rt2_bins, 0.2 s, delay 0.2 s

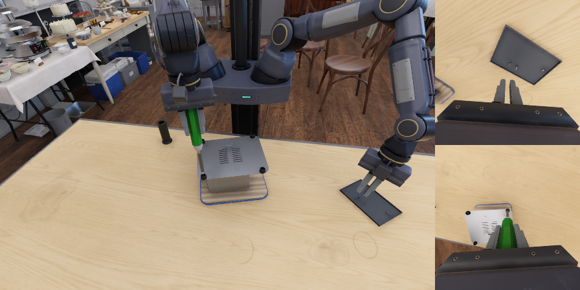R 590 0 319, 0 0 -100, 36 -93 0, 27. L 495 472 68, 19 -25 -95, 46 88 -14, 9. Camera 1000 199 657, -71 -25 -66, -26 96 -8

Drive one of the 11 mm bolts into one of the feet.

0 128 128 128 128 128 128 255 129 130 122 132 126 124 232
